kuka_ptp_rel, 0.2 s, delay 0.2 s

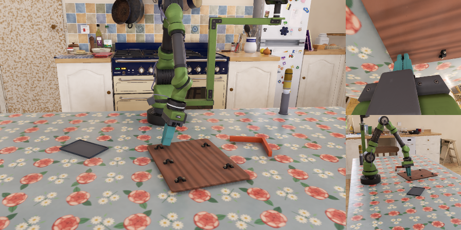R joints -8 21 -2 128 -37 38 -82, 333 -18 35, 6 -25 -97, 98 22 0, 6. Camera 1259 -83 433, -95 9 -31, 9 100 1

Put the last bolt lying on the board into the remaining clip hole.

PTP_REL {A1 0.02, A2 0.26, A3 -0.11, A4 0.09, A5 -0.08, A6 -0.42, A7 0.25}
GRIP(0.0)
